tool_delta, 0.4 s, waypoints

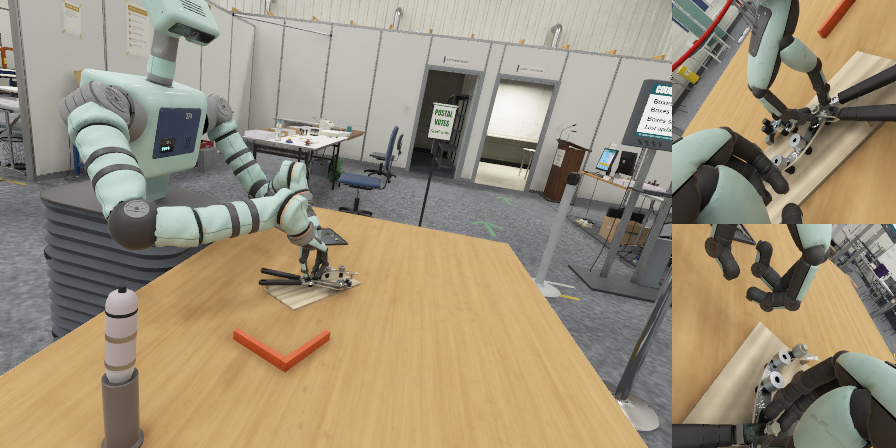R -5 408 858, 0 100 -1, 78 1 63, 12, tips 12 27 104, 20 52 105, 5 52 106. L -27 384 967, 0 100 1, -75 -1 67, 4, tips 14 -27 90, 15 -52 92, 5 -36 62. Base. Camera 449, 4 30 95, 99 -14 0

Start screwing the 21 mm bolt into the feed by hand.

R498501500499501412500t500500500i500500500m500500500 L500500500500500500499t500500500i500500500m500500500 B500500500
